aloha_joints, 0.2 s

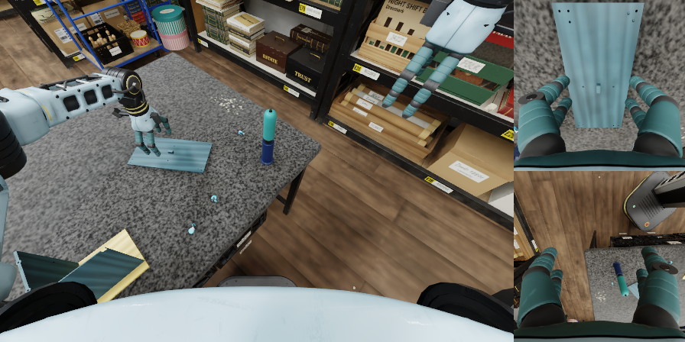R joints 112 60 -86 98 -75 111 87, 453 -293 1137, 0 0 -100, -70 71 0, 112, tips 19 -66 131, 19 66 131, -19 66 131, -19 -66 131. L joints 88 40 -113 58 -78 69 9, 581 338 838, 0 0 -100, 99 -14 0, 81, tips 19 48 131, 19 -49 131, -19 -51 131, -19 48 131. Torso joints 693. Base. Head 0 58. Camera 123 0 1379, 53 0 -85, 0 -100 0
[1.540, 0.698, -1.969, 1.018, -1.363, 1.202, 0.150, 0.72, 0.019, 0.048, 0.131, 0.019, -0.049, 0.131, -0.019, -0.051, 0.131, -0.019, 0.048, 0.131, 1.955, 1.045, -1.502, 1.714, -1.313, 1.930, 1.512, 1.00, 0.019, -0.066, 0.131, 0.019, 0.066, 0.131, -0.019, 0.066, 0.131, -0.019, -0.066, 0.131, 0.693, 0.000, 0.000, 0.000, 0.001, 1.013]

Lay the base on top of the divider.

[1.529, 0.669, -1.979, 1.090, -1.390, 1.170, 0.261, 0.54, 0.019, 0.036, 0.131, 0.019, -0.038, 0.131, -0.019, -0.040, 0.131, -0.019, 0.037, 0.131, 1.954, 1.045, -1.502, 1.714, -1.313, 1.929, 1.512, 1.00, 0.019, -0.066, 0.131, 0.019, 0.066, 0.131, -0.019, 0.066, 0.131, -0.019, -0.066, 0.131, 0.693, 0.000, 0.000, 0.000, 0.000, 1.013]
